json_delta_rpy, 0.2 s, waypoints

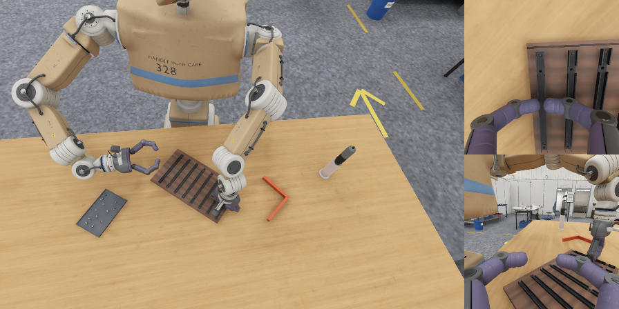R 366 -77 894, -25 97 0, 97 25 0, 34, tips 0 -25 131, 0 25 131. L 508 164 770, -1 0 -100, -53 -85 0, 4, tips 0 11 130, 0 -10 131. Base. Camera 777 80 1637, -49 12 -86, 2 99 12

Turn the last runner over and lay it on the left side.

{"right": {"position": {"x": -0.1, "y": -0.1, "z": 0.0}, "rotation": {"roll": -0.2, "pitch": 0.0, "yaw": 0.0}, "index": {"index_x": 0.0, "index_y": 0.1, "index_z": -0.1}}, "left": {"position": {"x": 0.0, "y": -0.2, "z": 0.1}, "grip": 0.00, "thumb": {"thumb_x": 0.0, "thumb_y": -4.0, "thumb_z": -2.0}, "index": {"index_x": 0.0, "index_y": 6.5, "index_z": -3.0}}}
